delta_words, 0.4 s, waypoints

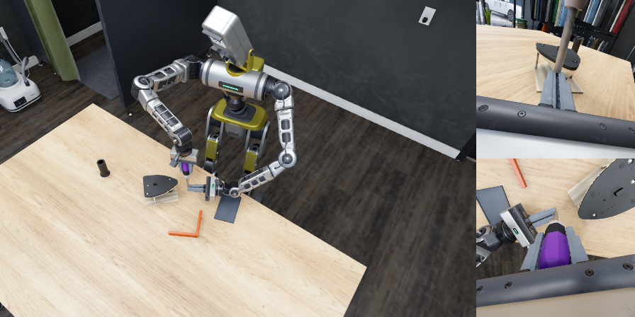R -163 1248 977, 1 100 0, -98 1 18, 32. L -153 1388 978, -100 0 1, 1 0 100, 2. Base. Camera 2222, 4 76 64, 100 -5 0

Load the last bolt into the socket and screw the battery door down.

R down 2 tipaway 0 close 31 L up 1 tipaway 0 open 7 B500500500
